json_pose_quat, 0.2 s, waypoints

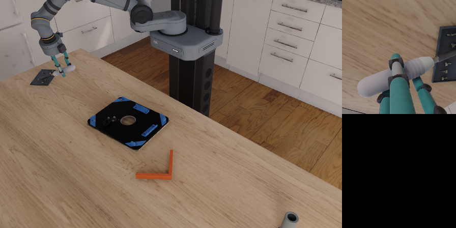R 502 -361 821, -20 -8 -98, 95 -27 -17, 45. Base. Camera 1132 963 1651, -57 -52 -64, -67 74 0
{"arm": {"position": [0.502, -0.361, 0.821], "rotation": [0.031, -0.789, -0.604, 0.104], "gripper": 0.045}, "base": [0.000, 0.000, 0.000]}

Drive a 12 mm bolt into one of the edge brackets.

{"arm": {"position": [0.500, -0.373, 0.819], "rotation": [0.029, -0.770, -0.629, 0.105], "gripper": 0.030}, "base": [0.000, -0.001, -0.001]}
